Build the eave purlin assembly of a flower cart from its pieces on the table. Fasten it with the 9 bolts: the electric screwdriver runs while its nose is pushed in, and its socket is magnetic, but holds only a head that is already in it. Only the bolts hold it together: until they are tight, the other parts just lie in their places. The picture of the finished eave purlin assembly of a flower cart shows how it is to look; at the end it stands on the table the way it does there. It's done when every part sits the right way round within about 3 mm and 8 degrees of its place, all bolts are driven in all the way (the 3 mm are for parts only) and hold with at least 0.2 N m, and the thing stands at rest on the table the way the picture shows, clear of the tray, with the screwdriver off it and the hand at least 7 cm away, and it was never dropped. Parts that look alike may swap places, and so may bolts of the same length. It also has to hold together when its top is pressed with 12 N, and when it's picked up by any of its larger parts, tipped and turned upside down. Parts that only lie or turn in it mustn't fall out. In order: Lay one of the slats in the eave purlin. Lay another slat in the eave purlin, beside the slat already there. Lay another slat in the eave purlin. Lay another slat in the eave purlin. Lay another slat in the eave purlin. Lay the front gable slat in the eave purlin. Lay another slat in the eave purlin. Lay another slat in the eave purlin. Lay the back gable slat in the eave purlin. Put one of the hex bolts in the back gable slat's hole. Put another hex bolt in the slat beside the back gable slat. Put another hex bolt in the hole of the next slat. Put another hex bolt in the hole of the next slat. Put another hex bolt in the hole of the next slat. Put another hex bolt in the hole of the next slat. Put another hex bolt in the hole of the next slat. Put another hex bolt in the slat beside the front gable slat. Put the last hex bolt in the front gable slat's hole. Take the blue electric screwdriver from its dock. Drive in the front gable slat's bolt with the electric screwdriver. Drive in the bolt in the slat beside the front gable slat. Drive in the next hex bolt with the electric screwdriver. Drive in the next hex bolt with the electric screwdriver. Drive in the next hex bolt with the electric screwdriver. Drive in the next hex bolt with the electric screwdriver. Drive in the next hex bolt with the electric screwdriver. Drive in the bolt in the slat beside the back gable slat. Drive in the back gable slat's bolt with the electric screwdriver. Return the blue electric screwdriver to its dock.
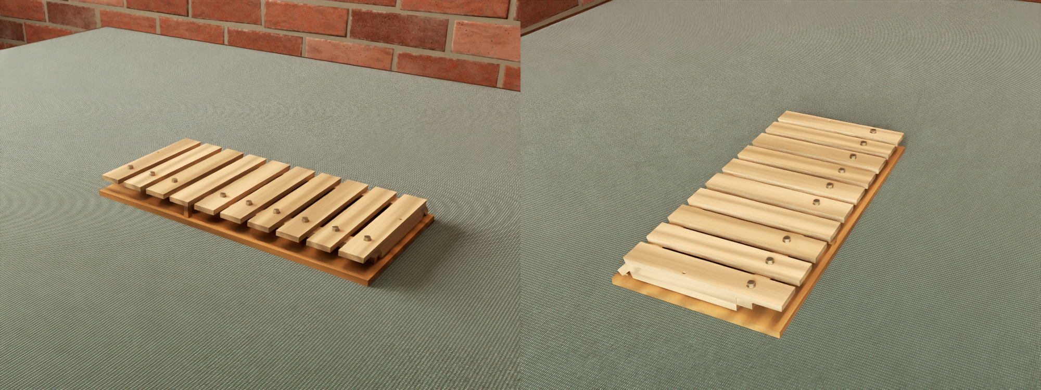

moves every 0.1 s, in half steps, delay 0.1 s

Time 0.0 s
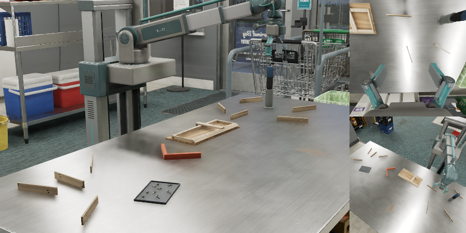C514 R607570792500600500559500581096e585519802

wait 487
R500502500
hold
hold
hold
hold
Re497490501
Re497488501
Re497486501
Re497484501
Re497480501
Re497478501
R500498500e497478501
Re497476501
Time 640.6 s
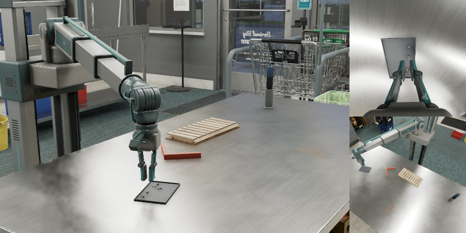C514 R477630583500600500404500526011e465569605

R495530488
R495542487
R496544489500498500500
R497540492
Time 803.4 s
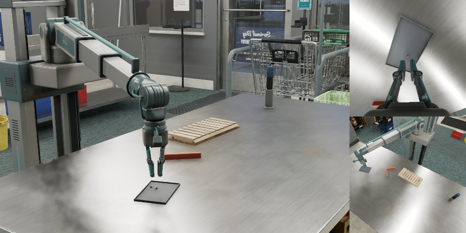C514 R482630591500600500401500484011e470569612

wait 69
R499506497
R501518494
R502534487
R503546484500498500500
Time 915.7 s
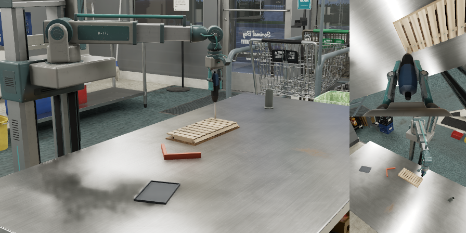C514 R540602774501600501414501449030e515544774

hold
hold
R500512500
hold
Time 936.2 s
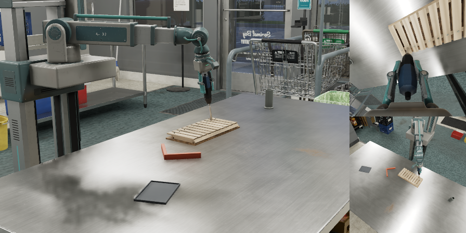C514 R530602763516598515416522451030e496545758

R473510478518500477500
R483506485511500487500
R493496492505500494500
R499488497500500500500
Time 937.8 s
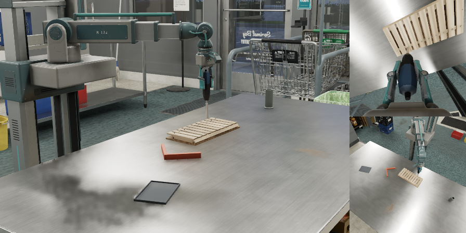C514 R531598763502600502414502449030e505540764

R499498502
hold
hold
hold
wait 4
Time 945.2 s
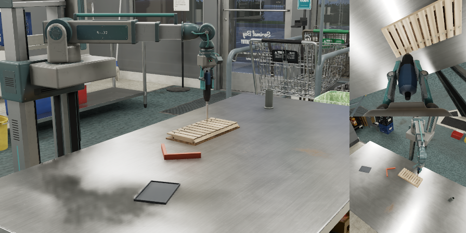C514 R531599763500600500414500449030e506541765

R498506499
R498508499
R500510500
R500512500
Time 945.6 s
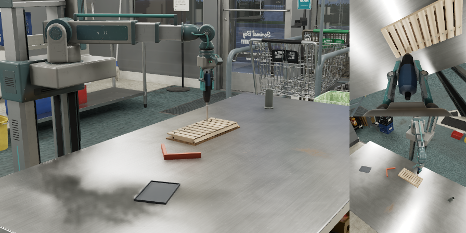C514 R531600762501600500414501449030e506542764

R502516501
R500514500
R500514500
hold
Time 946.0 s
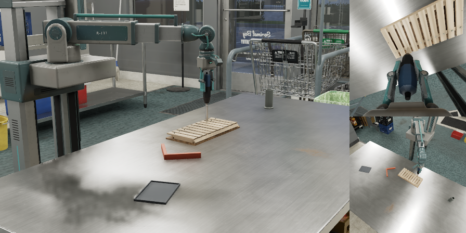C514 R531601762500600500414501449030e506543764

hold
hold
R500510500
hold
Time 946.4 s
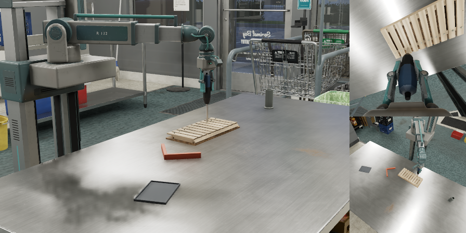C514 R531601762501600500414501449030e506544764

hold
hold
hold
R500510500
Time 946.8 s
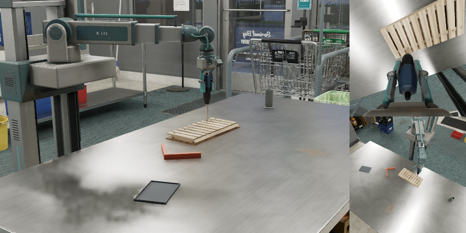C514 R531601762501600500414501449030e506544764

hold
hold
R502510501
hold
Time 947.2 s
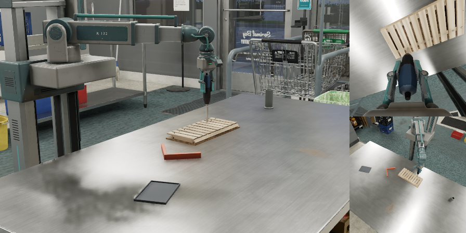C514 R531601762501600500414501449030e506544764

hold
hold
hold
hold
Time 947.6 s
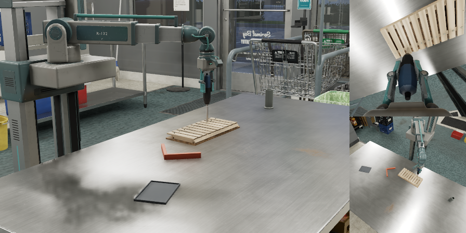C514 R531602763500600500414500449030e506544764

R501510498
hold
R500510500
hold
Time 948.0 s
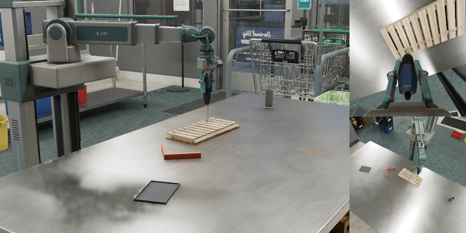C514 R531602762500600500414501449030e506544764

R500512500
hold
hold
hold
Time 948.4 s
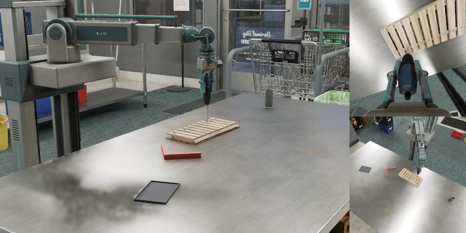C514 R531602762501600500414501449030e506544764

hold
hold
hold
hold
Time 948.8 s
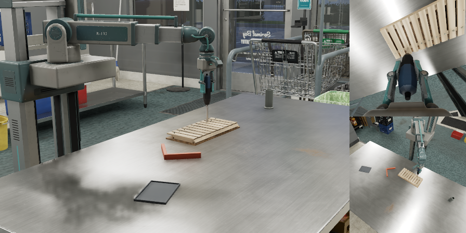C514 R531602762501600500414501449030e506544764

R500510500
hold
hold
hold
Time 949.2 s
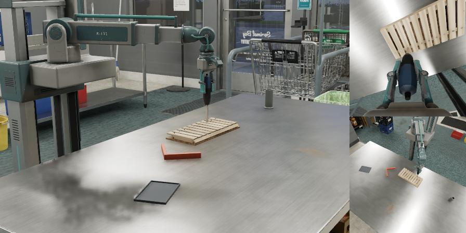C514 R531602762501600500414501449030e506544764

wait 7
R497504496503500499500
R495496496504500497500
R486494487511502492500
R478496476517502484500
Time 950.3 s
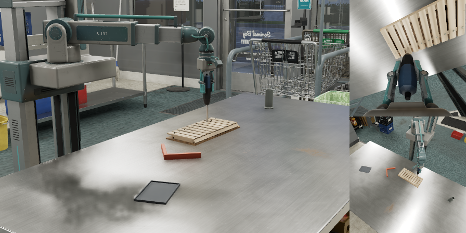C514 R531602762501600501414502449030e505544764

R467504466527500476500
R464510460532500471500
R462514459533500469500
R464516465530500470500
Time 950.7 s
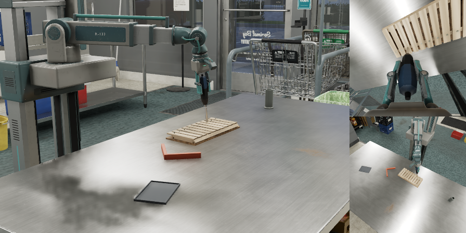C514 R527602757513598514415518450030e495545754

R471514473525500476500
R480512481517500484500
R489504490511500492500
R495494496
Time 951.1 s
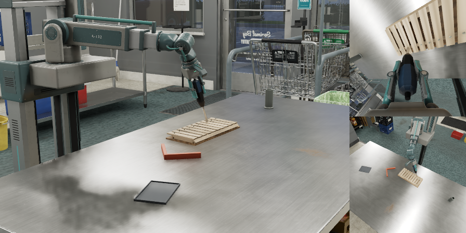C514 R521604752527592528419538455030e482549743

R499486497500500500500
R500478500496500503500
R501476498492500507500
R501474498487500514500
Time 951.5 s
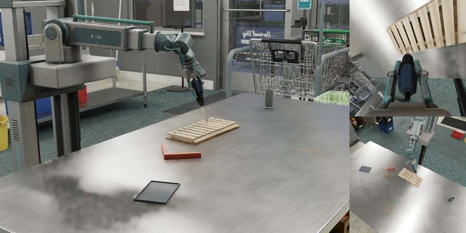C514 R521603752528591529420539455030e481548742

R500476500482500518500
R498480499478500523500
R497484501475500524500
R498488499473500524500
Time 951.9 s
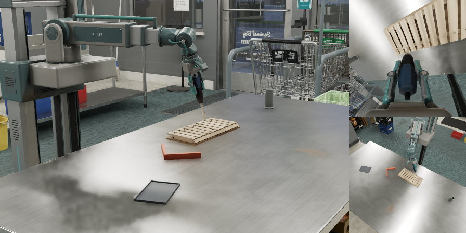C514 R521599751520596521417528452030e485543746

R498492499475500524500
R500494500476500522500
R500496500481500517500
R499500502485500513500
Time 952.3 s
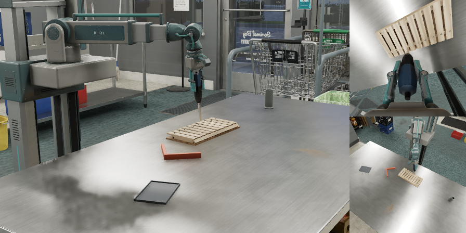C514 R520598751507600507414509450030e492541752

R497500501491500509500
hold
hold
R500498500
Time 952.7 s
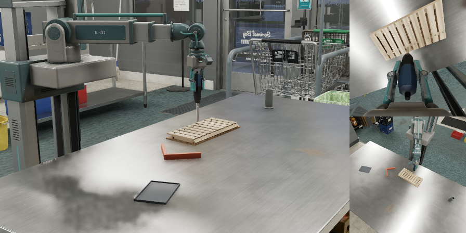C514 R520598751501600500414501449030e495540755

hold
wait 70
R504500497
R505502494
R505504494
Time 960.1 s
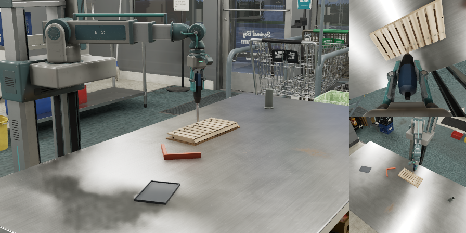C514 R521598751500600500414500449030e496541755

R504504495
R501506498
R500506500
R498508499
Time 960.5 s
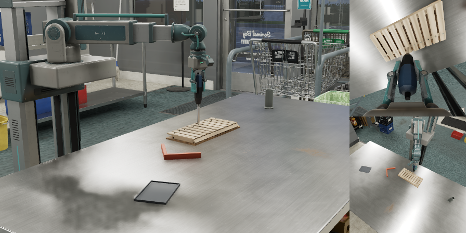C514 R521599750500600500414500449030e496541755

R498508499
R500510500
R500514500
R500516500
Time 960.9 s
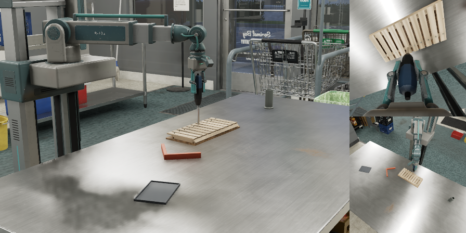C514 R521600750501600500414501449030e496542754

R500514500
R500512500
hold
hold
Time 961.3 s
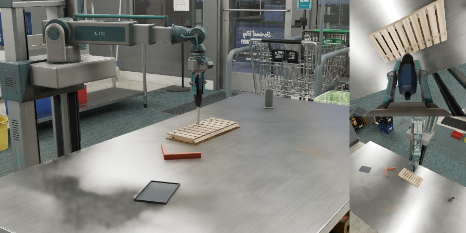C514 R521601750501600500414501449030e496543754

hold
R500510500
hold
hold
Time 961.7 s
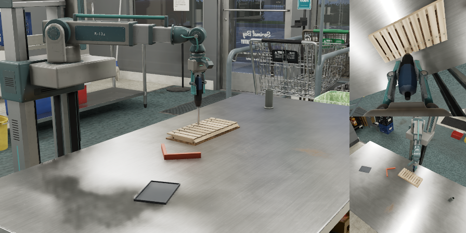C514 R521601750501600500414501449030e496543754

hold
hold
R503510499
hold
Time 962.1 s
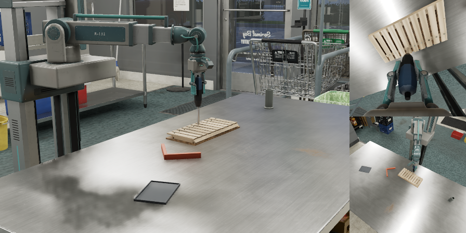C514 R521601750501600500414501449030e496544754

R501510498
hold
hold
R500510500
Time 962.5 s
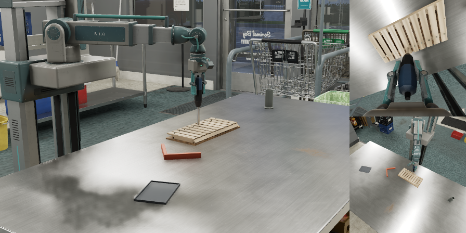C514 R521602750500600500414501449030e497544754

R500510500
hold
R500512500
hold
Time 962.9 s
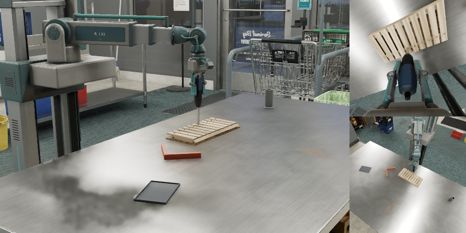C514 R521602750501600500414501449030e496544754

hold
hold
hold
hold
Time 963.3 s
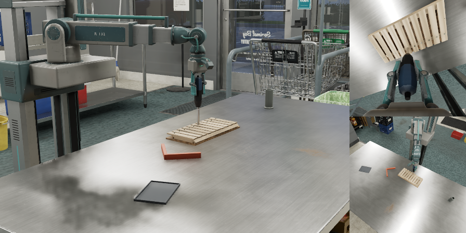C514 R521602750501600500414501449030e496544754

hold
hold
R500510500
hold
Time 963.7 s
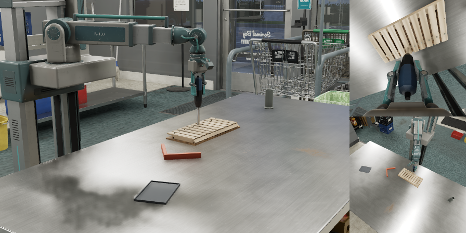C514 R521602750501600500414501449030e496544754

R500510500
R501510498
R501512498
hold
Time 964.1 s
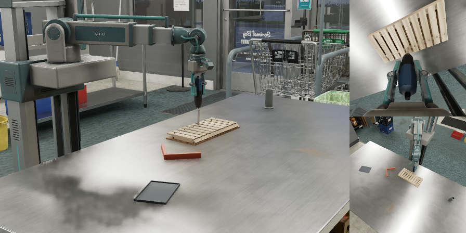C514 R521602750501600500414501449030e496544754

hold
hold
hold
hold
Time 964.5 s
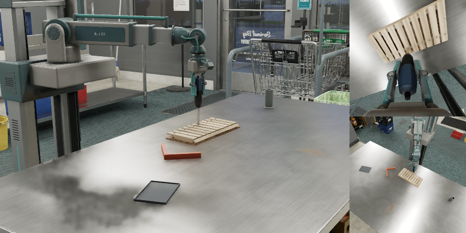C514 R521602750501600500414501449030e496544754

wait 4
R501510498
R497504496501500498500
R495496493504500495500
R485492486510500489500
R474494476516500481500
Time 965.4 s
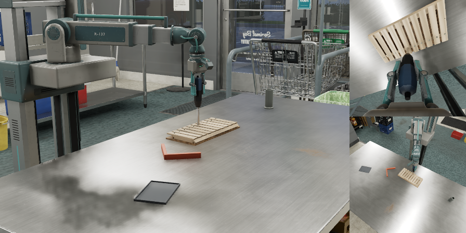C514 R521602750502600502414502449030e496544754

R462502468523500471500
R456508463527500467500
R458512464529500467500
R463514466528500469500
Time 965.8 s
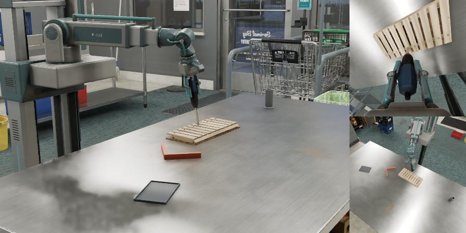C514 R515602745518597515416523451030e483545745

R472514475520500477500
R480510481515502483500
R491502491507500490500
R497492496
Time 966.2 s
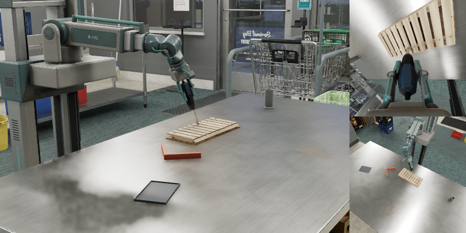C514 R510604741530591527420540455030e471549736

R502482501499500502500
R504474502496500505500
R506472505489502513500
R509470509481500520500
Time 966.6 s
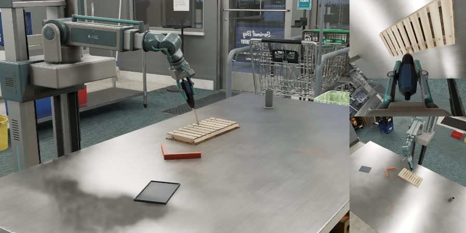C514 R510601740529592526420539454030e470548735

R514474513476500526500
R518480518474500532500
R520486519474500532500
R521492517474500530500
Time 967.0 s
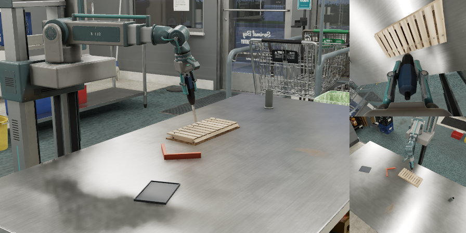C514 R512598743516598514415520451030e478542741

R517496515477500524500
R513500511482500518500
R507502508490500511500
hold
